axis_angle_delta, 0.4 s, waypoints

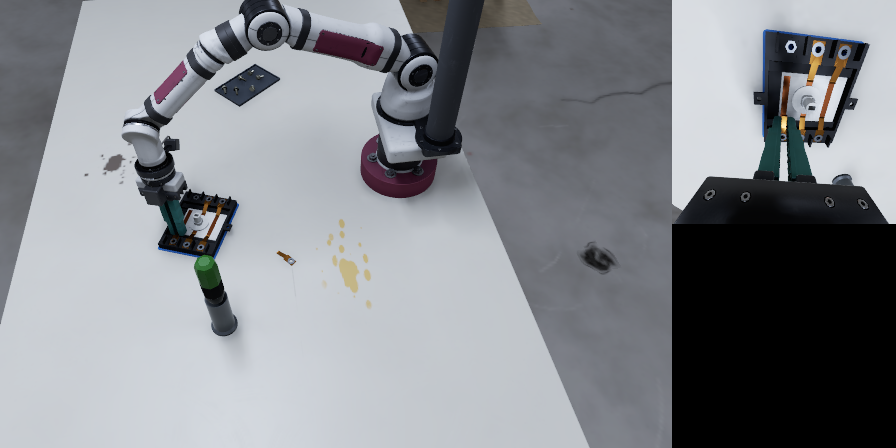R 487 117 784, -4 14 -99, -93 36 9, 7. Camera 275 837 1661, -10 -61 -78, -99 15 1

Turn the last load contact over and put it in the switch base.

position: 0.2 0.1 -0.1; gripper: 0.0
